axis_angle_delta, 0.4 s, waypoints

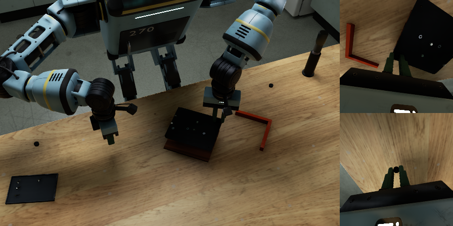R 438 -271 74, 0 -1 -100, 100 0 0, 16. L 497 88 92, 0 0 -100, -50 -86 0, 15. Camera 1156 -321 1022, -61 22 -77, 35 94 -1

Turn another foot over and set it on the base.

right position: 0.0 0.0 -0.1; rotation: 0.06 -0.99 0.16 0.4; gripper: 0.9
left position: 0.0 0.0 0.0; gripper: 0.9
